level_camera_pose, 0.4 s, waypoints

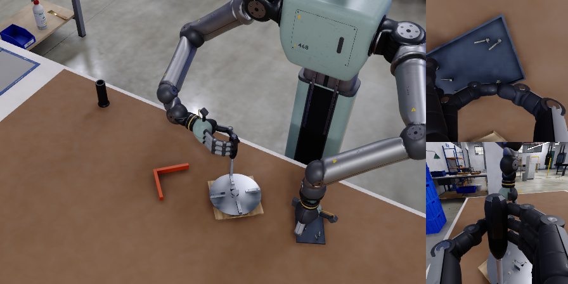R 93 1284 1197, 82 3 -58, -58 -3 -82, 23, tips 0 -21 145, 23 20 147, 0 20 146, -23 19 147. L 334 1448 971, 2 100 3, -53 4 -84, 0, tips 0 9 129, 23 -84 142, 0 -6 130, -23 -84 142. Base. Camera 1477, 2 73 68, 100 -2 0
R523821549582503442442497418023t500500500i500500500m500500500r500500500 L583862493502600503447504416000t500500500i500500500m500500500r500500500 B500500500

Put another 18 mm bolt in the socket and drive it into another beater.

R524817549581503442442496418008t500526489i500484494m500485495r500484494 L582852493502600503450504414000t500498499m500504498
